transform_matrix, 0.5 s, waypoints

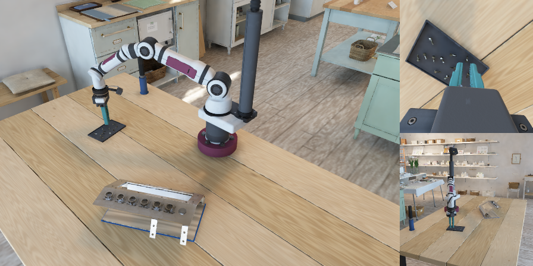R 239 -469 31, 1 1 -100, -73 -68 -1, 13. Camera 838 678 850, -59 -55 -59, -68 73 0
matrix: 0.678 -0.735 0.007 0.239 -0.735 -0.678 0.011 -0.469 -0.004 -0.013 -1.000 0.031; gripper: 0.013

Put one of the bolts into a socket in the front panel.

matrix: 0.670 -0.742 0.008 0.240 -0.742 -0.670 0.003 -0.470 0.003 -0.008 -1.000 0.012
